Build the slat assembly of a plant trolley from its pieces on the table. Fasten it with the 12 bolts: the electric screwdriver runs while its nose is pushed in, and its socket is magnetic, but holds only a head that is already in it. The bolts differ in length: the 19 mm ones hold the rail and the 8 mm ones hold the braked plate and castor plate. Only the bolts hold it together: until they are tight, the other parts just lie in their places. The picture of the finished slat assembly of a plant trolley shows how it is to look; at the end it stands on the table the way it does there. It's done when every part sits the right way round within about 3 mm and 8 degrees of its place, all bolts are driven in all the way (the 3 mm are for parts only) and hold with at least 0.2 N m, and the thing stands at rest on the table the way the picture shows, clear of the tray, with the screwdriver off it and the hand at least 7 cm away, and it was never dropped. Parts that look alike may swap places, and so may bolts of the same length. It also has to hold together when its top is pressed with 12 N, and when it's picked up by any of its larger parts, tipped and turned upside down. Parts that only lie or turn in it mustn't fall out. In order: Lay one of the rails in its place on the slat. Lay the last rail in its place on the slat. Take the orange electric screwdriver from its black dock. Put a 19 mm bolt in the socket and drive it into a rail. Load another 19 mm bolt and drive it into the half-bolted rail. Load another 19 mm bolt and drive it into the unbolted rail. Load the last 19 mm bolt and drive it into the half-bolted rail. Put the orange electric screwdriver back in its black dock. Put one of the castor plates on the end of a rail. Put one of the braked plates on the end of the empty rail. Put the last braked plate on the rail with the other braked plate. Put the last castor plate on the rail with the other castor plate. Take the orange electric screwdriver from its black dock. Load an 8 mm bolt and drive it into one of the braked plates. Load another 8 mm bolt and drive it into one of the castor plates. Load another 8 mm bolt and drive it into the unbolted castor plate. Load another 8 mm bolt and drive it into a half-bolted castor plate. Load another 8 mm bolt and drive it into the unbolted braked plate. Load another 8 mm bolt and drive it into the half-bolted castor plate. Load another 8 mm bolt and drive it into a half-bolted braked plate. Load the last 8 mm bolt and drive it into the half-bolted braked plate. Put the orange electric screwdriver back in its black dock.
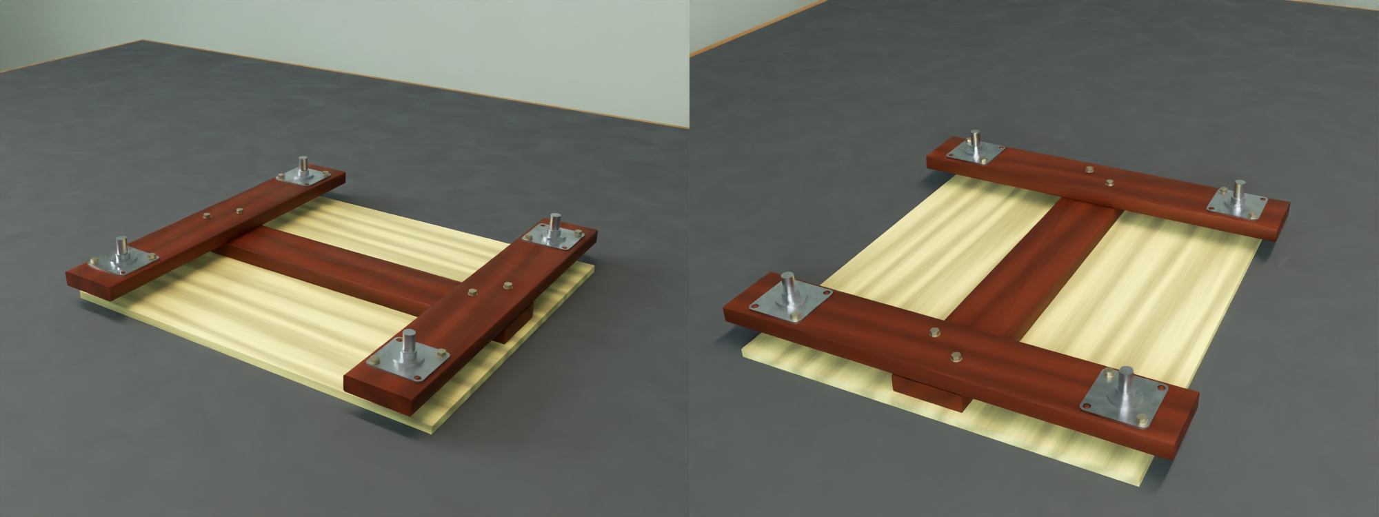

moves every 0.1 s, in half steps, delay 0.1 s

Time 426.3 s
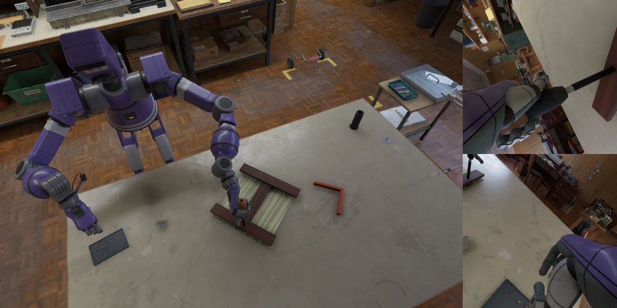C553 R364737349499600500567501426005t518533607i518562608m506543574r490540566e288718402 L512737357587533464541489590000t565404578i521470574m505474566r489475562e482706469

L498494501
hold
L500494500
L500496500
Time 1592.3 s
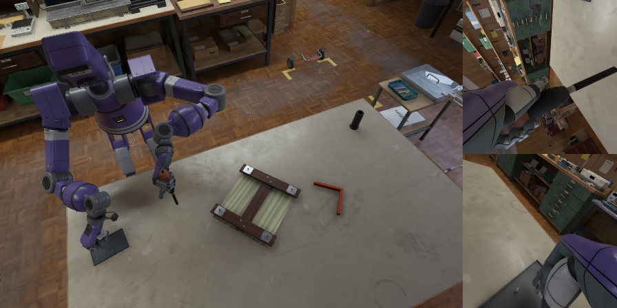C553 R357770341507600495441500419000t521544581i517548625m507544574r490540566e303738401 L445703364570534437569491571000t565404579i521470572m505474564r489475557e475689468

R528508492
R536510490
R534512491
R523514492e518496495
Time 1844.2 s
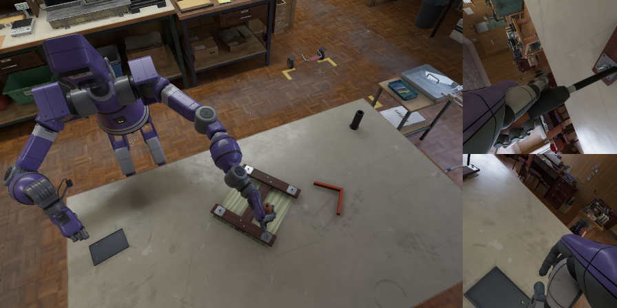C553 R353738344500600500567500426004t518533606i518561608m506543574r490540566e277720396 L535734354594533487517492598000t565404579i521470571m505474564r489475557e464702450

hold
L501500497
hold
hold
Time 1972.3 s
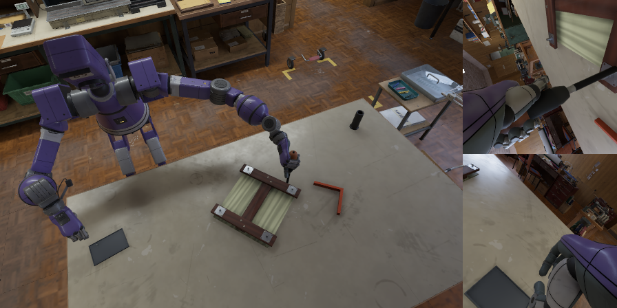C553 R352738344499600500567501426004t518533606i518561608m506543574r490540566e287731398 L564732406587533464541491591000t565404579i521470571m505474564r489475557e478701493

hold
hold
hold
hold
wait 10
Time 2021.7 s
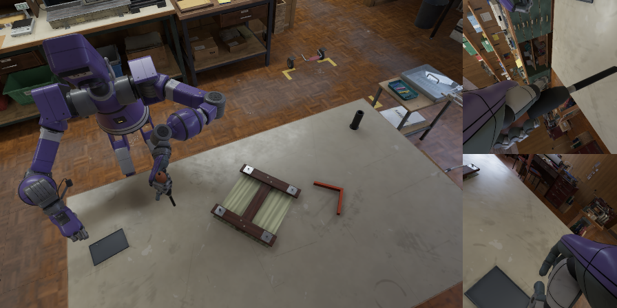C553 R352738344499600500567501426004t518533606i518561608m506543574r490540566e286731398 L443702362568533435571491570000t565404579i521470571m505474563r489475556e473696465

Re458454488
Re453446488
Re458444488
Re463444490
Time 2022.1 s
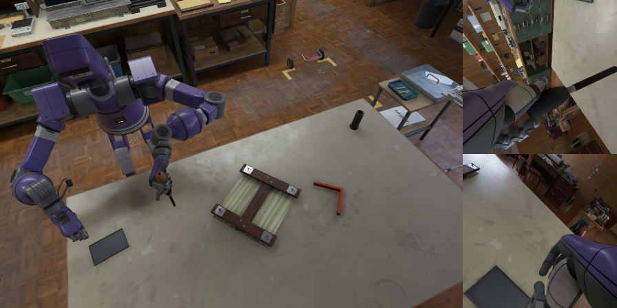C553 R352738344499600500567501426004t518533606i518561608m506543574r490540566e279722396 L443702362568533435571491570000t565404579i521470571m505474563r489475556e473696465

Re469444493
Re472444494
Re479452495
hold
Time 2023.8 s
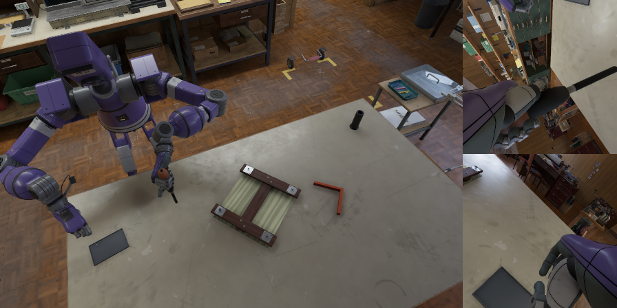C553 R355738349499600500567501426004t518533606i518561608m506543574r490540566e274708400 L445703367568533435571491570000t565404579i521470571m505474563r489475556e476696471

B472532501
B472532500
B475528500
B480522500
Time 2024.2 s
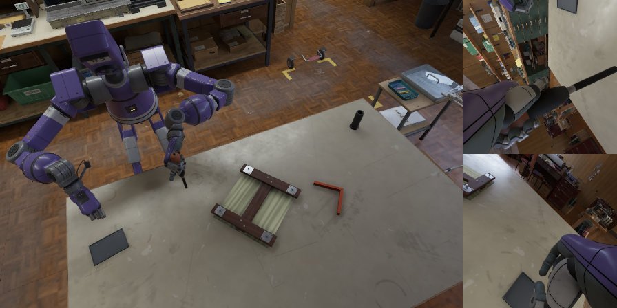C553 R363738366499600500567501426004t518533606i518561608m506543574r490540566e282708416 L454702384568533435571491570000t565404579i521470571m505474563r489475556e484696487

B487514500
B494506500
hold
hold
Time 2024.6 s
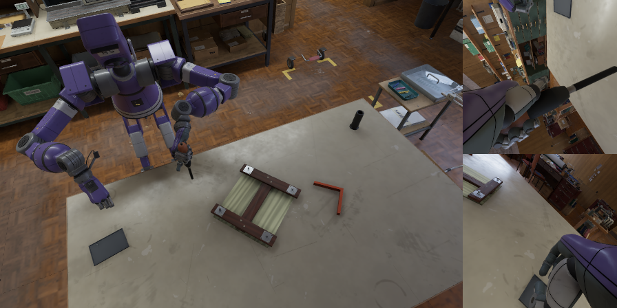C553 R368737375499600500567500426004t518533606i518561608m506543574r490540566e286707425 L458702393568533435571491570000t565404579i521470571m505474563r489475556e488696496

hold
hold
L501498502
hold
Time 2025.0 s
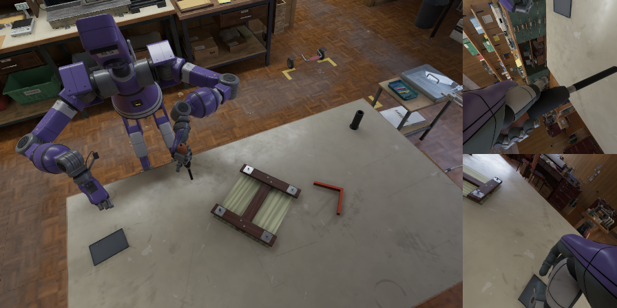C553 R367738374499600500567500426004t518533606i518561608m506543574r490540566e286707424 L457702392568533435571491570000t565404579i521470571m505474563r489475556e488696495

hold
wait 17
R498504496500504500500
R494508492500508500500
R492514489500514500500
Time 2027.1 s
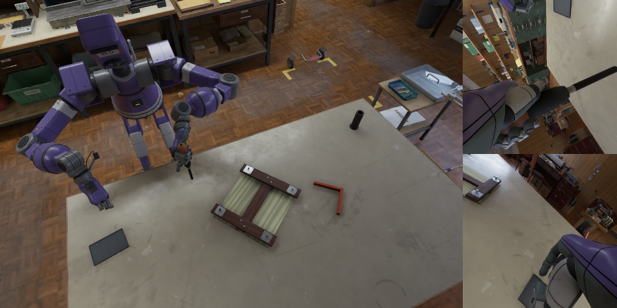C553 R367738374499600500566501425004t518533606i518561608m506543574r490540566e286708424 L457702392568533435571491570000t565404579i521470571m505474563r489475556e488696496

R488518486501520497500
R487520484501528497500
R486520482499534498500
R486522482500538500500
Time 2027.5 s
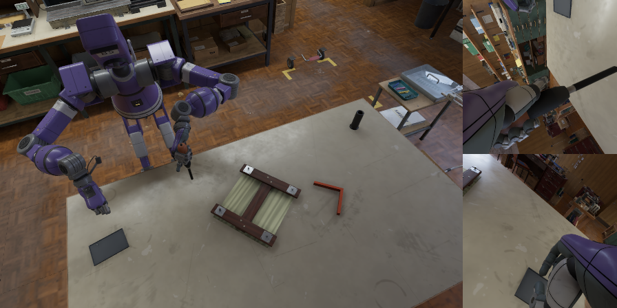C553 R364742370501600501552500414004t518533606i518561608m506543574r490540566e286709425 L457702392568533435571491570000t565404579i521470571m505474563r489475556e488696496

R488522481502538499500
R487522480501538497500
R486522478499538498500
R487522480499538498500
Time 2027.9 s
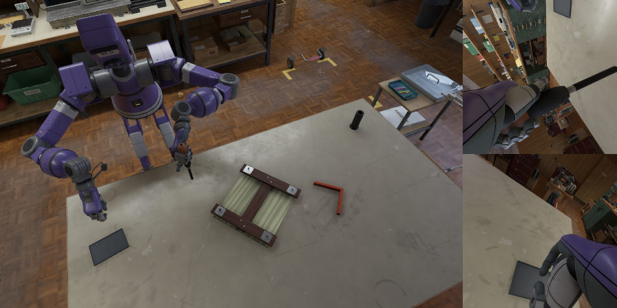C553 R362746367502600501529500404004t518533606i518561608m506543574r490540566e288712425 L457702392568533435571491570000t565404579i521470571m505474563r489475556e488696496

R488522481499538498500
R488522481499538498500
R485522481499538498500
R485522481499538498500e521508493
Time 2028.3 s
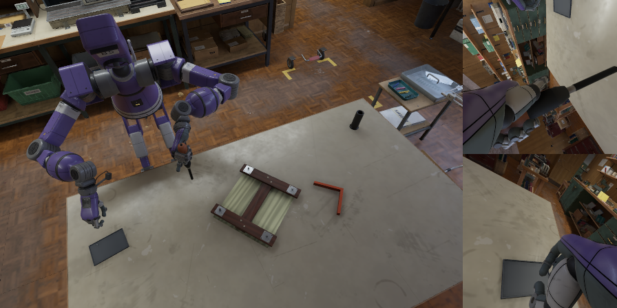C553 R359751362504600499497499400004t518533606i518561608m506543574r490540566e292716424 L457702392568533435571491570000t565404579i521470571m505474563r489475556e488696496

R485520481499538498500
R487518480499538498500
R487518480500538500500
R485516481499538498500
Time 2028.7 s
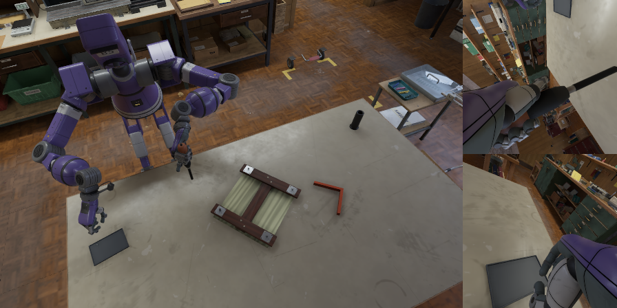C553 R356756357506600498470500405004t518533606i518561608m506543574r490540566e296718423 L457702392568533435571491570000t565404579i521470571m505474563r489475556e488696496

R486512482499538498500
R486510482499538498500
R487506480497538499500
R487506480497538499500
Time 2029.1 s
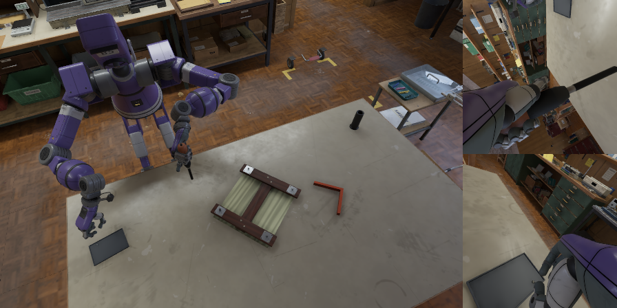C553 R353758353506600496444500417004t518533606i518561608m506543574r490540566e303720421 L457702392568533435571491570000t565404579i521470571m505474563r489475556e488696496

R487504480497538499500e532496488
R485508481499538498500
R485514481499536498500
R485528481498532501500
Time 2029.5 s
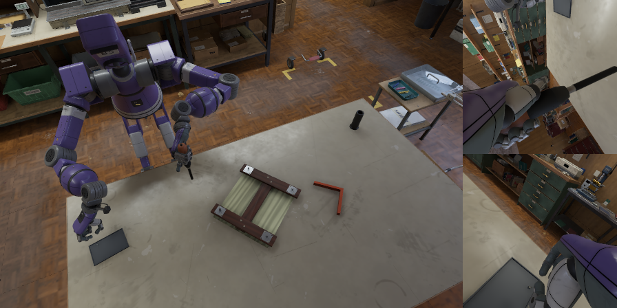C553 R350760349506600493423500436004t518533606i518561608m506543574r490540566e310720419 L457702392568533435571491570000t565404579i521470571m505474563r489475556e488696496

R488538481498526501500
R491544487498518501500
R494542492499510498500
R497534495499506498500
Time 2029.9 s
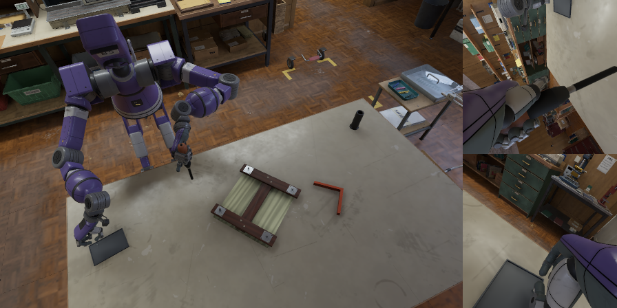C553 R348768345504600491413499451004t518533606i518561608m506543574r490540566e317722419 L457702392568533435571491570000t565404579i521470571m505474563r489475556e488696496

R498522496
hold
hold
R500500500
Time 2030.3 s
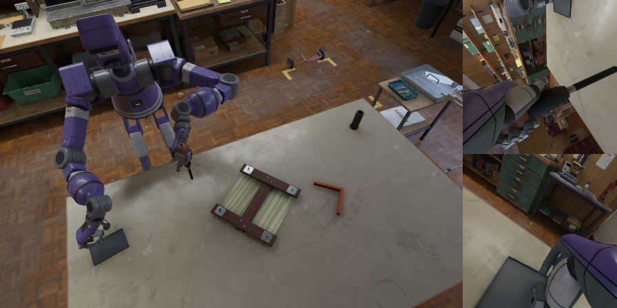C553 R347772345505599491412500452004t518533606i518561608m506543574r490540566e318723419 L457702392568533435571491570000t565404579i521470571m505474563r489475556e488696496

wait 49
R500496500
R500490500
R498482501
R496476505500496500500
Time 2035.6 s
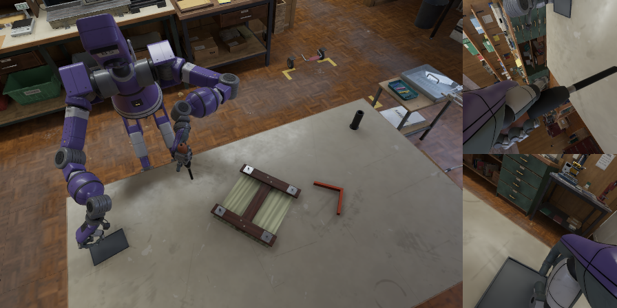C553 R347771345505599491412500452004t518533606i518561608m506543574r490540566e318723419 L457702392568533435571491570000t565404579i521470571m505474563r489475556e488696496

R491476509501488502500
R491482514501478502500
R489488517500472500500e447496510
R487490518499466498500
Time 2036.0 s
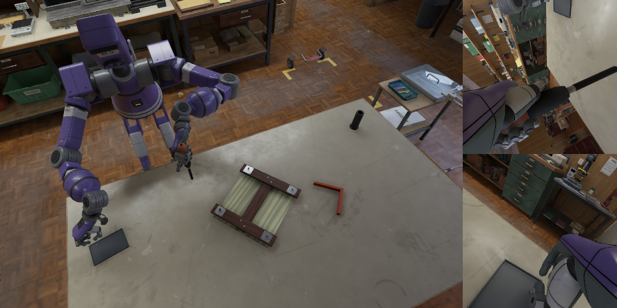C553 R346767346505600491417499445004t518533606i518561608m506543574r490540566e313722420 L457702392568533435571491570000t565404579i521470571m505474563r489475556e488696496

R485490519500464500500
R485490519500462500500
R487490518502462499500
R484490517502464499500
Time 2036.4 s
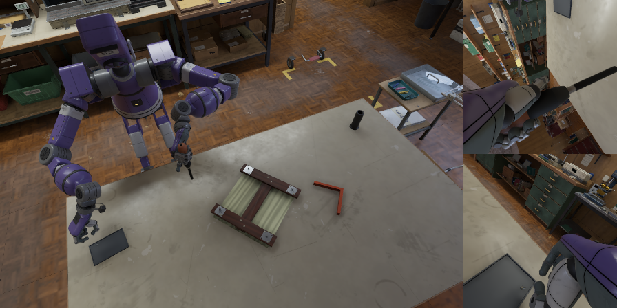C553 R343764350507599492434499425004t518533606i518561608m506543574r490540566e300721423 L457702392568533435571491570000t565404579i521470571m505474563r489475556e488696496

R484490517500464500500
R488490515500468500500
R490490515502474499500
R490492512502480499500
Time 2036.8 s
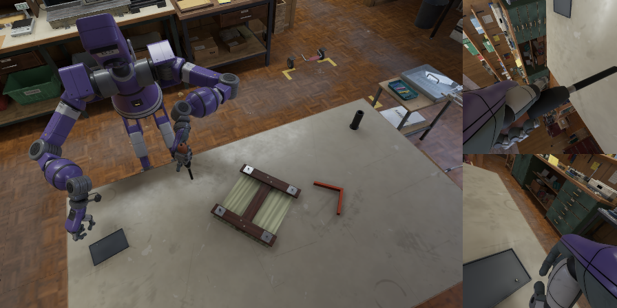C553 R340762354508600495456499410004t518533606i518561608m506543574r490540566e289719428 L457702392568533435571491570000t565404579i521470571m505474563r489475556e488696496

R492494511500484500500
R496494509499490498500
R497496506500494500500
R497498504
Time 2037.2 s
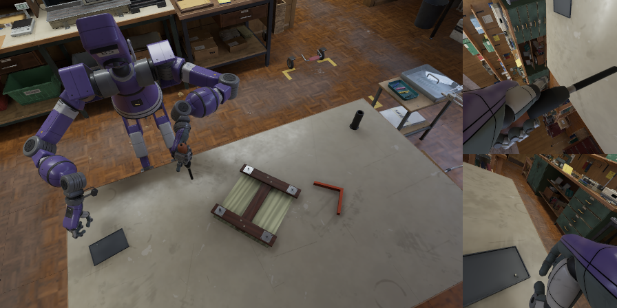C553 R339761356509600496467499406004t518533606i518561608m506543574r490540566e283717430 L457702392568533435571491570000t565404579i521470571m505474563r489475556e488696496

hold
hold
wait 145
R500506496499498498500t500501500
R502514490t499500500i500499500
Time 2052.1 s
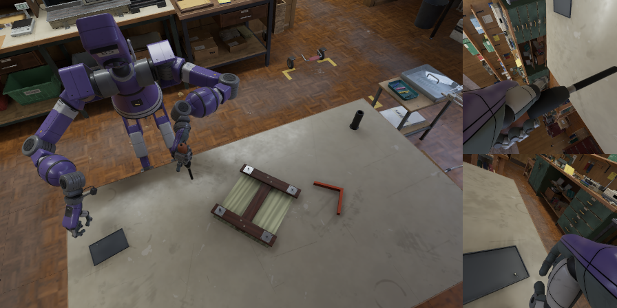C553 R339761357509600496468499405004t518533606i518561608m506543574r490540566e283717430 L457702392568533435571491570000t565404579i521470571m505474563r489475556e488696496

R504528482499498494500t500501500e505504497
R508544473498496492500t500503499i501497499m500500499r500500499
R508552469498494492500t501505498i501495498m500500497r500500497
R511554469498494492500t501506497i501494497
